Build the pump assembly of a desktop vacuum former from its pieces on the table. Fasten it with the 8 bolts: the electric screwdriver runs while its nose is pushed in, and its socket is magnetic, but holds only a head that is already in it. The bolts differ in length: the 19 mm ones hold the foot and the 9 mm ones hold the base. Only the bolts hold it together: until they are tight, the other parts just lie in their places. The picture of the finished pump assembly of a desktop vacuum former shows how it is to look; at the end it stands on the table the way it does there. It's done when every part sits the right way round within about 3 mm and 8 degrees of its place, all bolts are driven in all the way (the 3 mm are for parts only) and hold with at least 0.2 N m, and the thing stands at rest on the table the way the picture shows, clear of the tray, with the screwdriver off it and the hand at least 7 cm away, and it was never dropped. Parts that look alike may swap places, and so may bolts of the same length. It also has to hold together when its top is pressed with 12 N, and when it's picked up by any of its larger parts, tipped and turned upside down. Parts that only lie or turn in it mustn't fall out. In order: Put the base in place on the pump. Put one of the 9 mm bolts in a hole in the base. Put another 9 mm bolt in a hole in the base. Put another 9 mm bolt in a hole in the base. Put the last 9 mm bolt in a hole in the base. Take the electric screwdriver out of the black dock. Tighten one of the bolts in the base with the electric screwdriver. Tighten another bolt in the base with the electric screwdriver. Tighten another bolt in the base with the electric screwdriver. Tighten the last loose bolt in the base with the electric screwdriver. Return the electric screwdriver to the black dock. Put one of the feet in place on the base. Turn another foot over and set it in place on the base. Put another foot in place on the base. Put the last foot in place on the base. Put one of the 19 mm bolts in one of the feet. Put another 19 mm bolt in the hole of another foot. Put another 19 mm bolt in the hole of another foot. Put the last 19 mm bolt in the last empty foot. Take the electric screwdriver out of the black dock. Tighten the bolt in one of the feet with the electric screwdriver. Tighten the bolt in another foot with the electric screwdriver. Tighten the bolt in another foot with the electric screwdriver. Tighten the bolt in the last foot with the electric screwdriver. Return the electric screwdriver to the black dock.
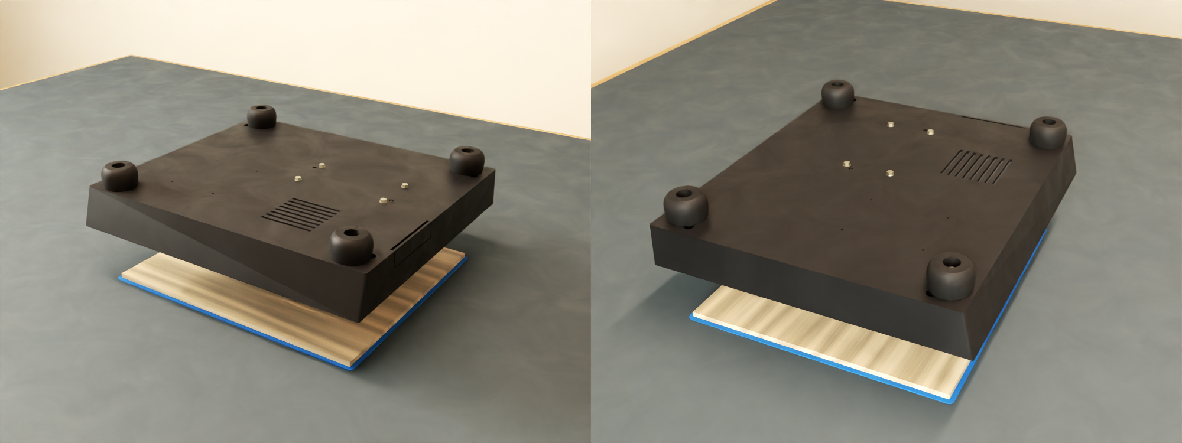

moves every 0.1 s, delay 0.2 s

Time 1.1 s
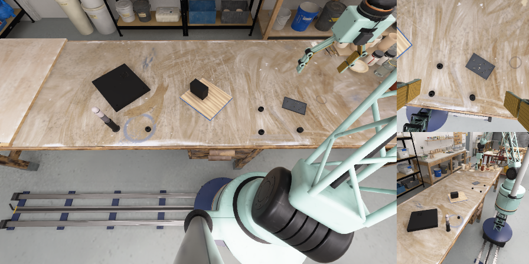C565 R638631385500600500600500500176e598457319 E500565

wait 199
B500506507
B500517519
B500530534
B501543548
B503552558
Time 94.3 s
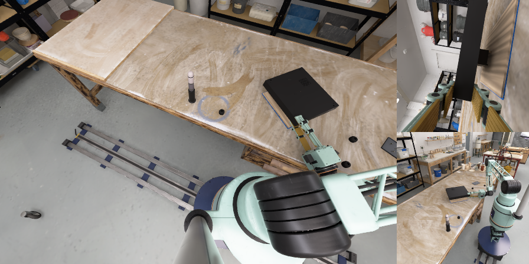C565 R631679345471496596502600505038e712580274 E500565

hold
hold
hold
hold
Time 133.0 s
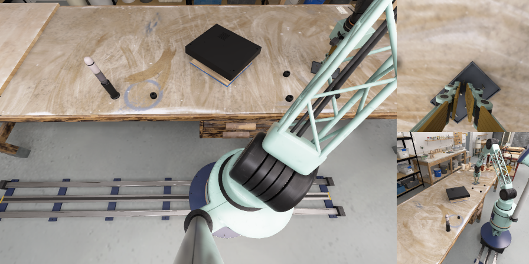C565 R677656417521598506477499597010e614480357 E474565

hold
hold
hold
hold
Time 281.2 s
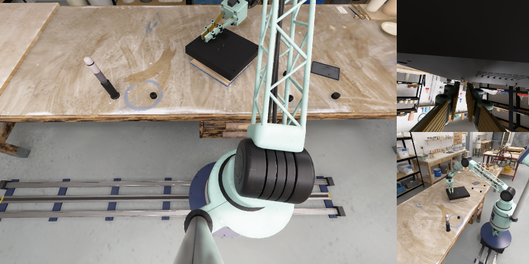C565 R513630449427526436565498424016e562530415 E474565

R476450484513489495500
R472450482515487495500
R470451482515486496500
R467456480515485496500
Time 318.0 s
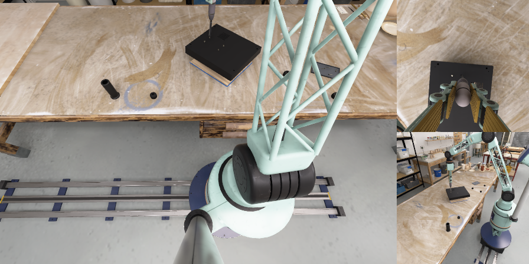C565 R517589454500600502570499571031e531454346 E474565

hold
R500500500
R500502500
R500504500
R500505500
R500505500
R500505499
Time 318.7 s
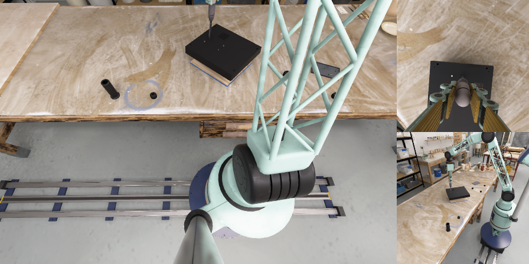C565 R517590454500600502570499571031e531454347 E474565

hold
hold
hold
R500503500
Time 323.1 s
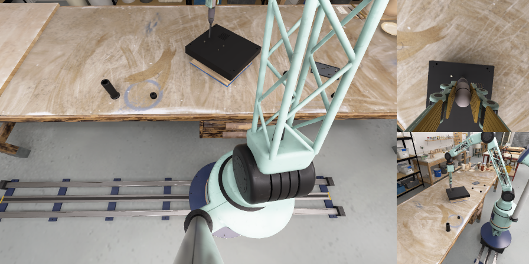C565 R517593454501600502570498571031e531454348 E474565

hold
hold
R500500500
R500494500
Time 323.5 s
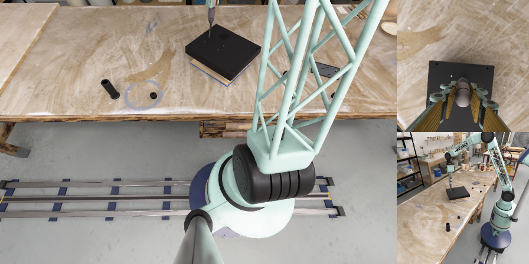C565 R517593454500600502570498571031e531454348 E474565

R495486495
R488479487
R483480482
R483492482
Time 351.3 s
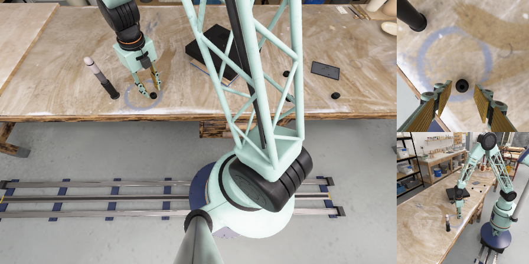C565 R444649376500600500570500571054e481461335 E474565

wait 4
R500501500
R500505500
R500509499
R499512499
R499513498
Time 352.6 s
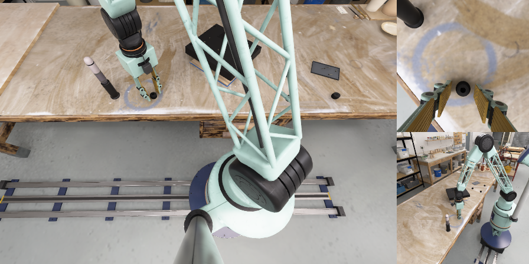C565 R443656375500600500570500571054e477464338 E474565

hold
hold
R500500500500500500477
hold
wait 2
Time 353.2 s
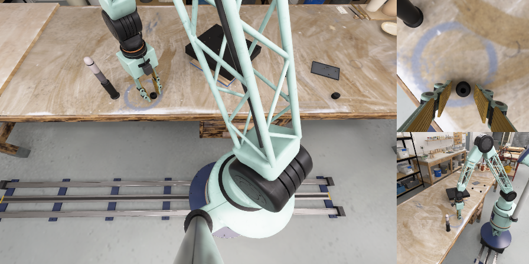C565 R443656375500600500570500571054e477465339 E474565

hold
hold
hold
R500500500500500500496
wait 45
R500496500
R500489501
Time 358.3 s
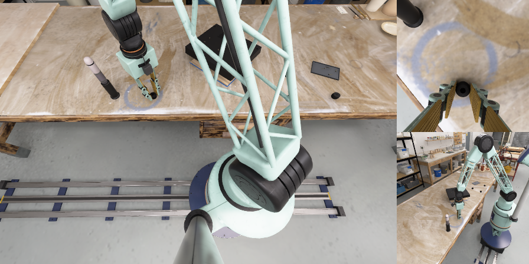C565 R443656375500600500570500571033e477465339 E474565

R505481507500498500500
R513477516500494500500
R521477527500490500500
R527479536500487500500
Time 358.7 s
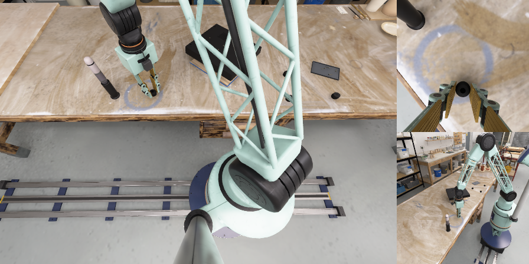C565 R445651377500600501569500573033e480462337 E474565

R531482541500485499500
R532484542500485498500
R532484542501485498500
R532484542502485498500
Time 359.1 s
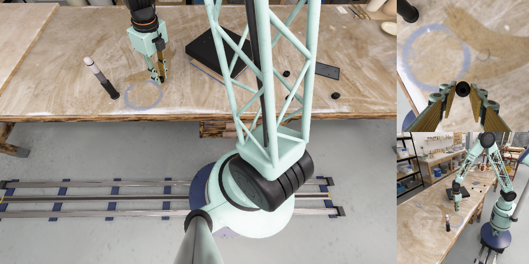C565 R456642392498600499553502585033e492458339 E474565

R532484541502485499500
R532483541502486499500
R533484542502486498500
R533484543502485498500
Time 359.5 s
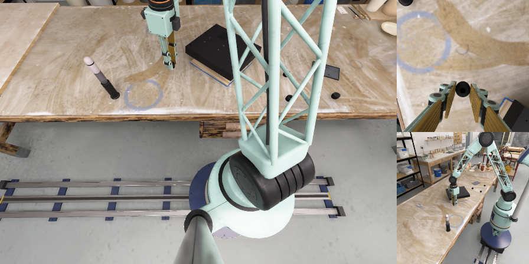C565 R469635409498600499533502594033e502458344 E474565

R532485543501485498500
R531485541501485498500
R528489535501487498500
R523495528502490499500
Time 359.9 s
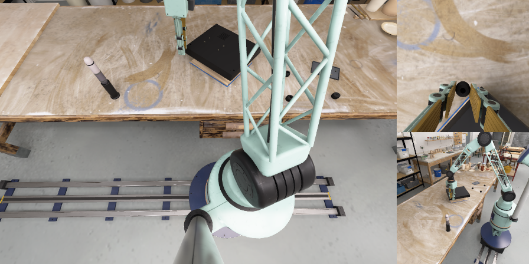C565 R483628426499600499512501599033e511459350 E474565

R515504518502494499500
R507512509
R501512503
R499506500
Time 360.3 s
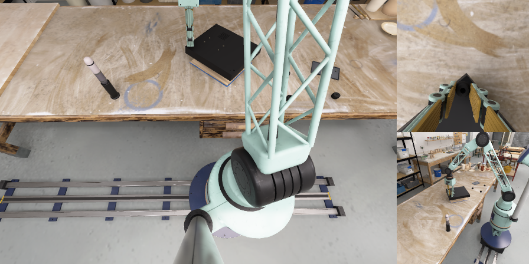C565 R492627437499600499499501600033e516461355 E474565

hold
R499500500
hold
hold
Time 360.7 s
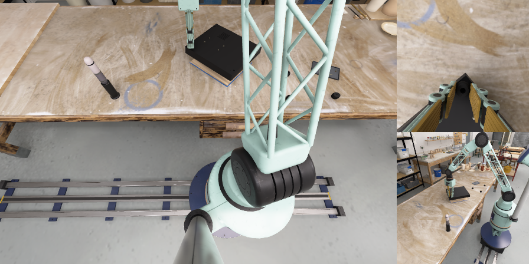C565 R491630437500600500500500600033e516462356 E474565

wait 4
R501502501
R501503501
R500504501
R500503501
R500502501
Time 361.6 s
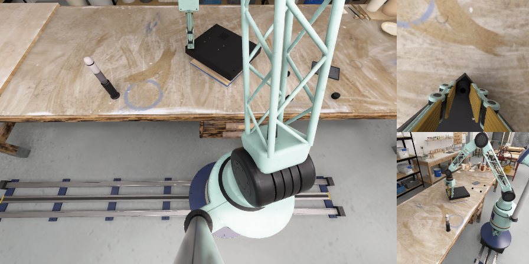C565 R492630437500600500500500600033e515462357 E474565

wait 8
R500501500500500500515
R500501500500500500512
hold
hold
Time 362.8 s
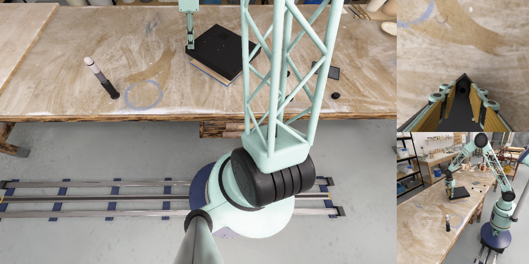C565 R492631437500600500500500600033e515463358 E474565

hold
R500500500
hold
hold
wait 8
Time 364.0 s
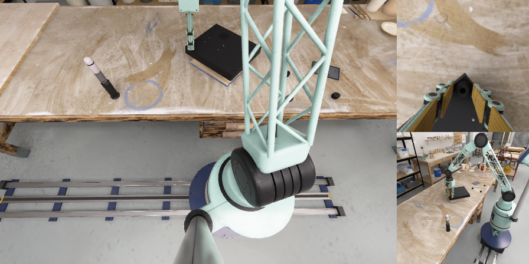C565 R492631437500600500500500600046e515463358 E474565

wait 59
R500498500
R500491500
R504483499500501500509
R516476494501505500500
R530475490501510501500
R543478485501515502500
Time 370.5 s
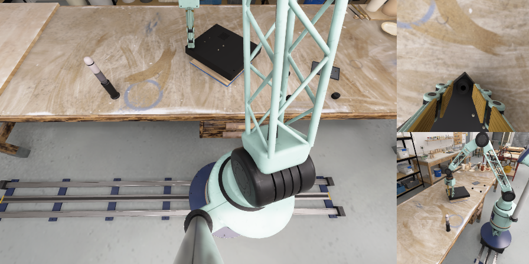C565 R493627437500600500501500600055e516461355 E474565

R550486483500518501500
R552489480500517501500
R552492480500516500500
R554494480500514500500
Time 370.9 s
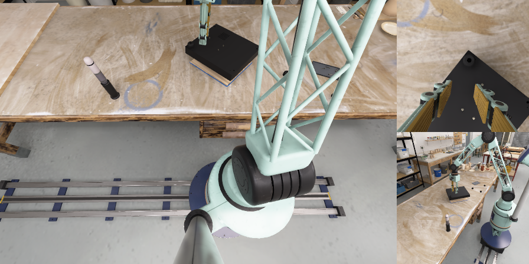C565 R511618431497600503523498597055e527453345 E474565

R555496482500514499500
R556497482500516499500
R556497483501520499500
R556498481501522499500
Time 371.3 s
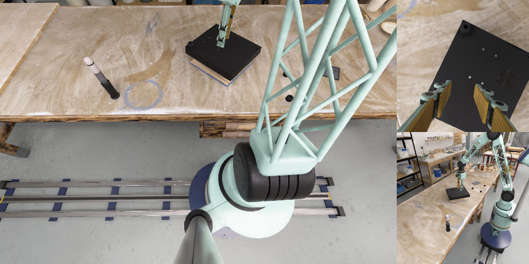C565 R533616422496600505543497590055e538448336 E474565

R556498479501523499500
R556499479501522499500
R556500481501521499500
R556500482501520499500
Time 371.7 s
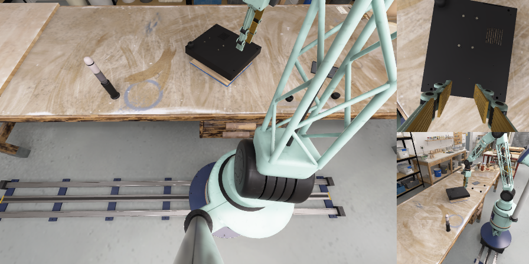C565 R557615414495599509569497572055e549445328 E474565

R556500482500520499500
R556501481500519498500
R555502481500519498500
R554501479501519498500
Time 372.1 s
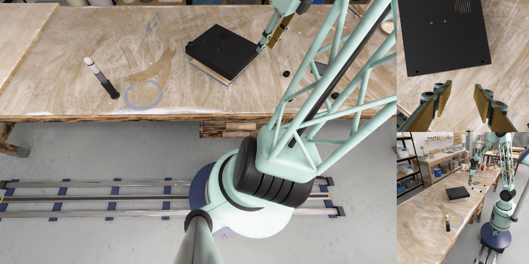C565 R580615406496599512587497549055e558443322 E474565

R554502479501520498500
R554502478501521498500
R555503479500521498500
R555505479501522498500
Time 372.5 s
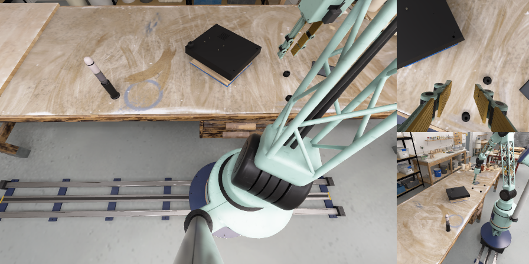C565 R603615398499599516597498523055e567442317 E474565

R554508481501523498500
R554511481501523498500
R554513482500521498500
R553516482500519498500
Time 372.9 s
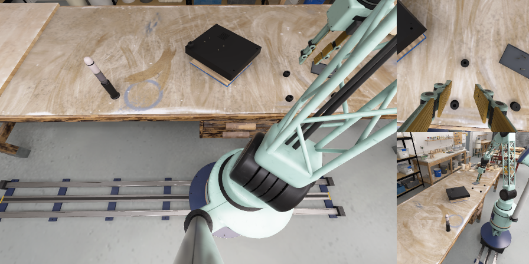C565 R625618389503598518600499491055e576443314 E474565

R552520482500517497500
R550527481500517497500
R547533482501518497500
R544537484501519497500
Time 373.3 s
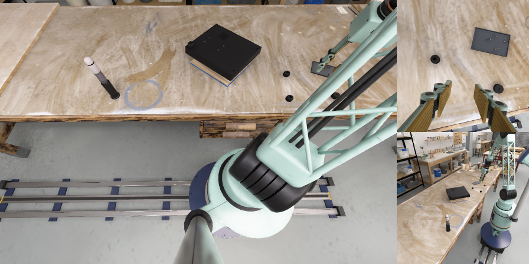C565 R647625381507598518594500465055e589447315 E474565

R542538486501519498500
R539537488500518498500
R534533488500516498500
R524525491501512497500
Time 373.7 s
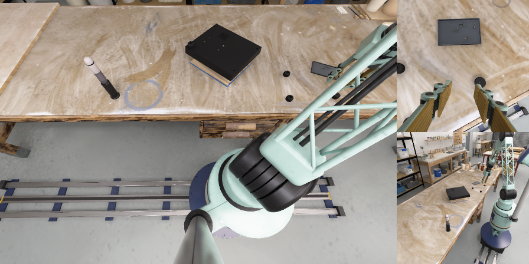C565 R665640374511598518581501441055e606455320 E474565

R516517493501508497500
R507509497
R502503498499501499500
hold
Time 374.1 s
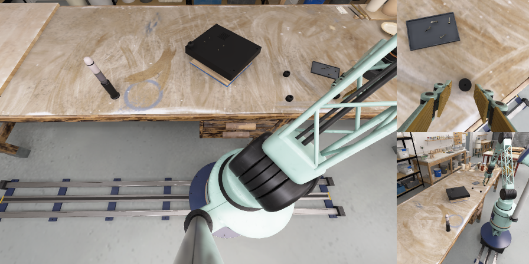C565 R675649371515597517571501430055e617462323 E474565

R500501500
hold
hold
hold
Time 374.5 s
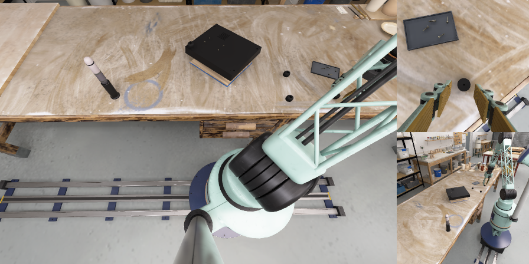C565 R675649371516597516571500429055e617462324 E474565

hold
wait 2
R501502500
R502506500
R503511501
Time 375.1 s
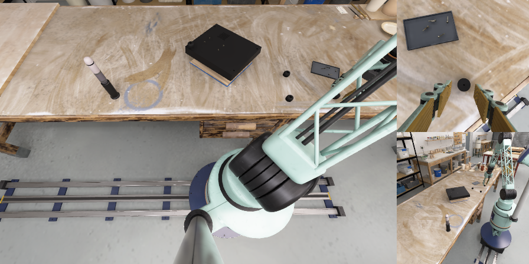C565 R675649371516597516571500429055e617462324 E474565

R504514501
R504513501500500499500
R503511501
R501507501
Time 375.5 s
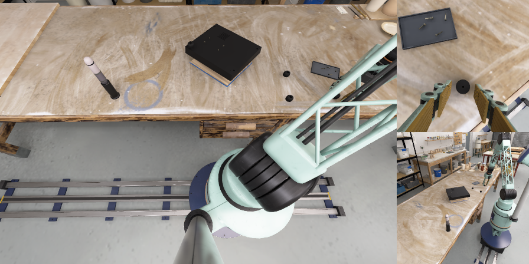C565 R676654371516597516571500429055e620465326 E474565

hold
R500500500
hold
hold
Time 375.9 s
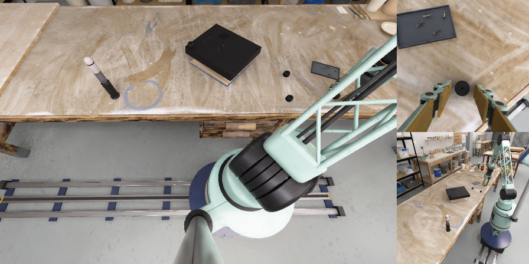C565 R677656371517597516571499430055e622467328 E474565

R500500500500500500477
hold
hold
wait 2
R500500500500500500496
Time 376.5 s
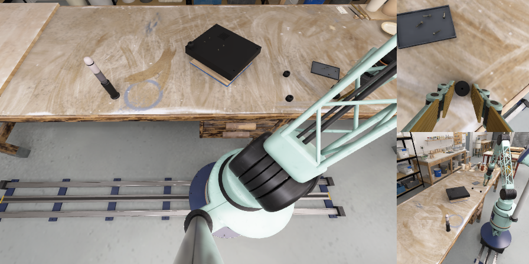C565 R677657372517597516571499430034e622467328 E474565

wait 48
R500498500
R500491500
R497484502500501501500
R485480510500504507500
R472481518499508513500
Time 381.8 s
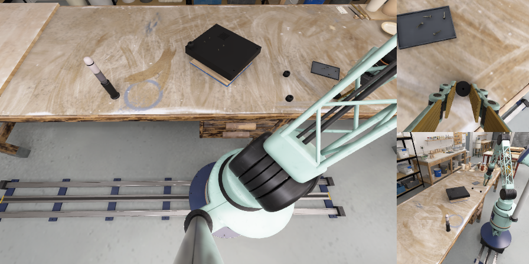C565 R677655372517597516571499429033e621467327 E474565

R460484525499511518500
R453488529499513522500
R452490531500513524500
R452489531501512525500
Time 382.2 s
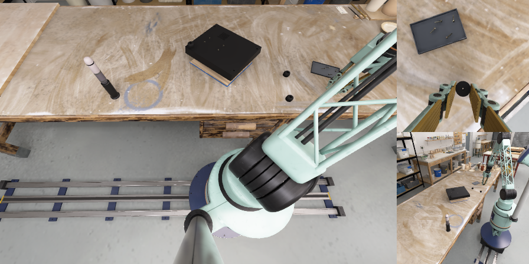C565 R666647378505599514562508422033e615463327 E474565

R452489531501512526500
R451489531501512526500
R451489529501512526500
R450488528501512525500
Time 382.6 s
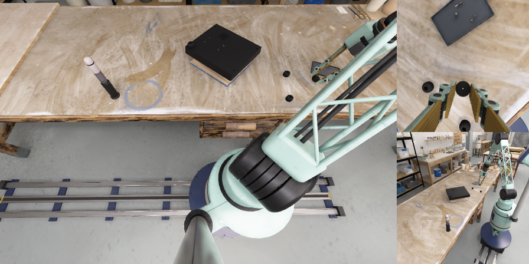C565 R646643391477596514541523412033e615465333 E474565

R451487529501512525500
R451487530500512525500
R452489530499512526500
R452490529498511526500
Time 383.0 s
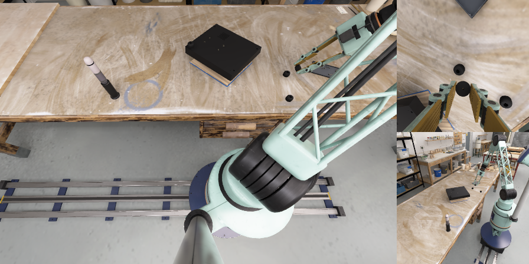C565 R626638402451585519517530406033e617470339 E474565

R452489530498511527500
R452486531497511527500
R452486531496510527500
R452487530495509527500
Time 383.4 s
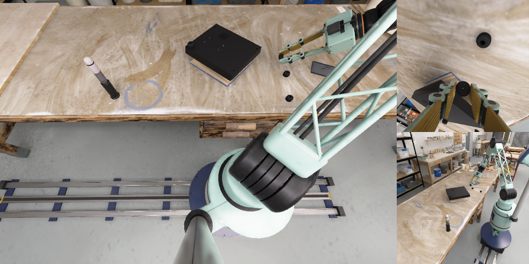C565 R606633415429566524492527404033e621478348 E474565

R454490530494508527500
R458491527494508525500
R465496522496506521500
R474502516498504516500
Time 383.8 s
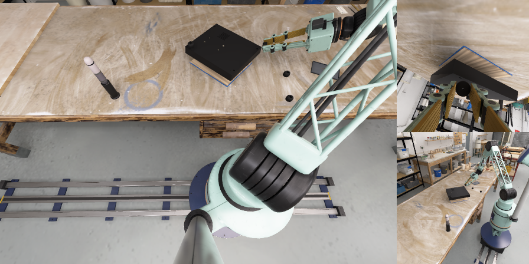C565 R586627428414542529473512404033e622488360 E474565

R487510509499503509500
R496513503
R500509500500501501500
hold
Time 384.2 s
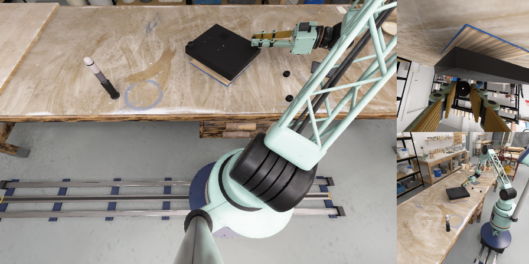C565 R575628435408524532467500406033e623499370 E474565

hold
hold
hold
hold
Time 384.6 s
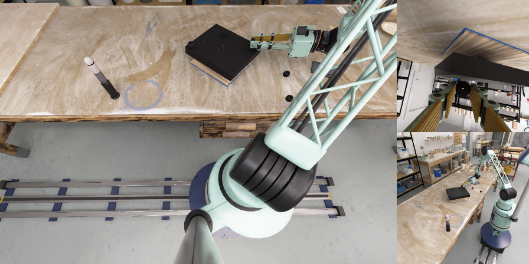C565 R575630435408523533466500406033e624501372 E474565

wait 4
R500503499
R499505499
R499507499
R499506499500500500515
R500504499500500500512
